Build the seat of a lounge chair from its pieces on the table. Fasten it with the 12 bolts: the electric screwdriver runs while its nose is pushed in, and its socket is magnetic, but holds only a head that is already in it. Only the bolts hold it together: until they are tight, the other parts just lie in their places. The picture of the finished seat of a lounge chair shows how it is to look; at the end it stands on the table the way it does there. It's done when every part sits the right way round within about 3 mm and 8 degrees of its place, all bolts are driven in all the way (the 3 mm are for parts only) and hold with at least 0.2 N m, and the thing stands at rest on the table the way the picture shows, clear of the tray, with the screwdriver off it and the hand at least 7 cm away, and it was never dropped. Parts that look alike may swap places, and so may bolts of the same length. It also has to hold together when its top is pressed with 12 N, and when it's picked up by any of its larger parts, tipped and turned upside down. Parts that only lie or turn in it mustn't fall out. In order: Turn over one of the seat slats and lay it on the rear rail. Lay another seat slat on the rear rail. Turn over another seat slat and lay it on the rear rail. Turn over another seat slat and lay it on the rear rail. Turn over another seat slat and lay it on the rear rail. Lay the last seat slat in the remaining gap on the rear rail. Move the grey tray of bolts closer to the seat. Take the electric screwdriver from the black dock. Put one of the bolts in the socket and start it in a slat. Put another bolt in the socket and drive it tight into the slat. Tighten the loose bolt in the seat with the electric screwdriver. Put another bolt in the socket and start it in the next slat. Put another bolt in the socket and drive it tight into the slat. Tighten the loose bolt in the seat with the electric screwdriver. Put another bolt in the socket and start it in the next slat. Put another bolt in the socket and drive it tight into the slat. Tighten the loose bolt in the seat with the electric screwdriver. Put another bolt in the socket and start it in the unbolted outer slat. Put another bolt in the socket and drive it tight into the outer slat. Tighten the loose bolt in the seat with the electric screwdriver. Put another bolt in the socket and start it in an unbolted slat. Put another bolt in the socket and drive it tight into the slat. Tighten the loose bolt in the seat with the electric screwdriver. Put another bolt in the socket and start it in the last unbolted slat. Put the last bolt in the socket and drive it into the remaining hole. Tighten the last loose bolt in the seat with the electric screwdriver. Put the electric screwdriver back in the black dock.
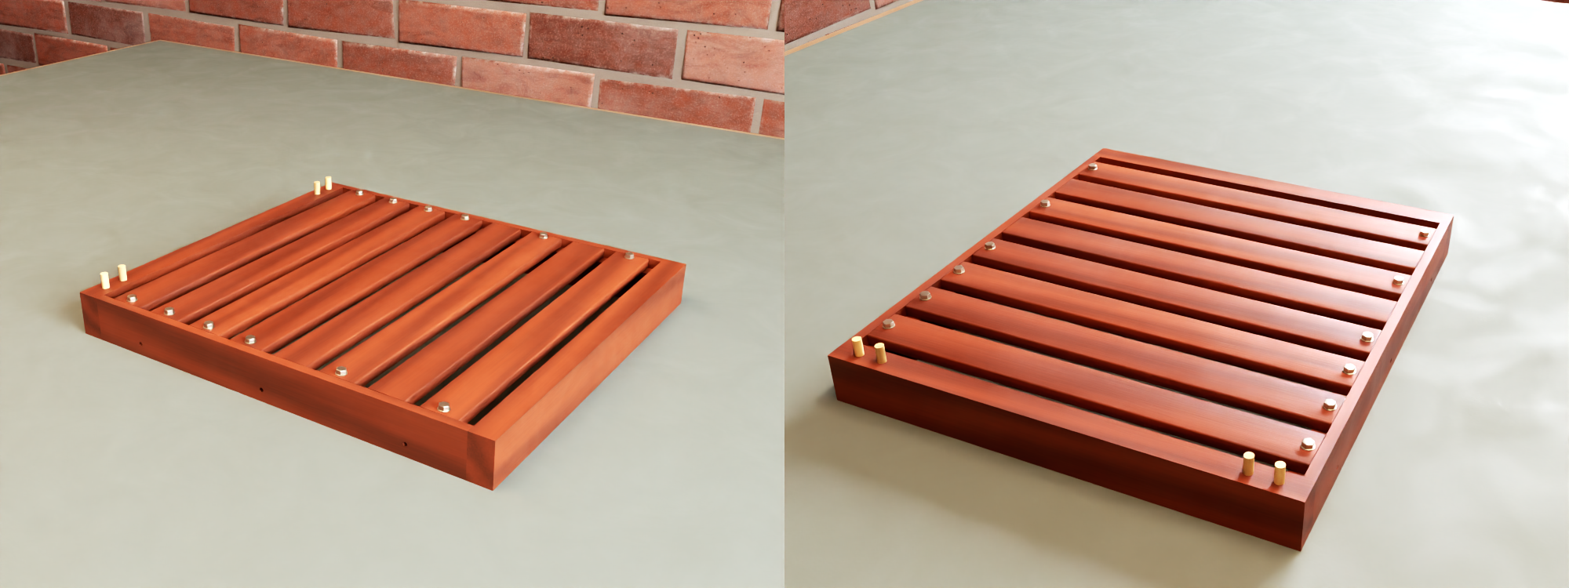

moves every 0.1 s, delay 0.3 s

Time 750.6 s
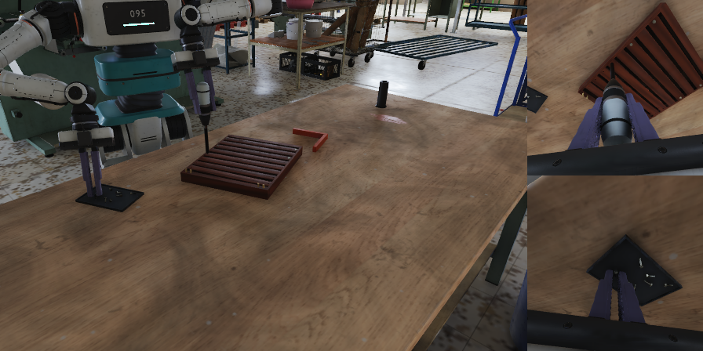C528 R391638476511591459596500526010e310565512 L461598530518594470586500551037e507529597

R500501498509500502500
R500501498512500503500 L500502500
R500502498515500504500 L500500500
R501502498517500505500 L500499500
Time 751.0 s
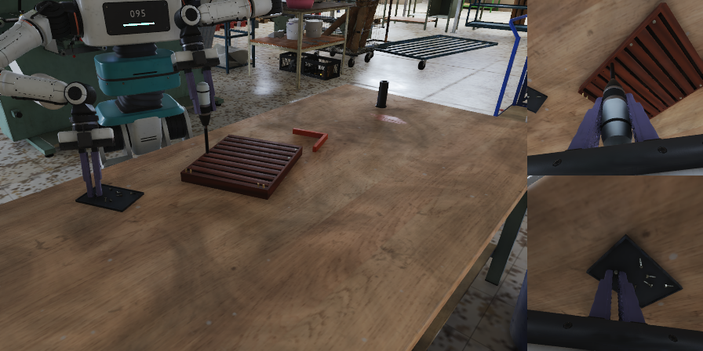C528 R391638476510593464596500526010e311564512 L461598530518594470586500551037e507529597

R501502499517500505500 L500499500
R501501499515500504500
R500501499512500503500
hold
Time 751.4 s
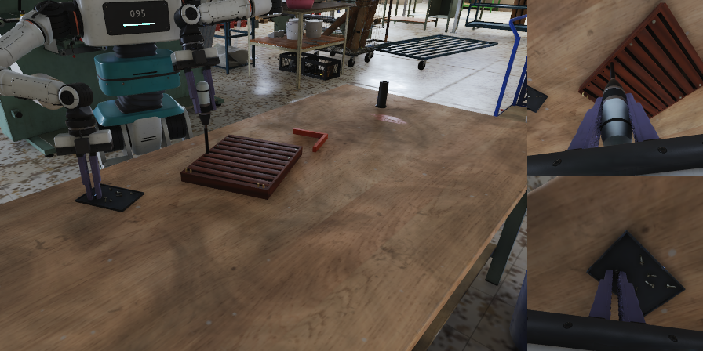C528 R391639476504598483596501526010e317563509 L461598530518594470586500551037e507529597

R500500500502500500500
R500500500500500500497
hold
hold
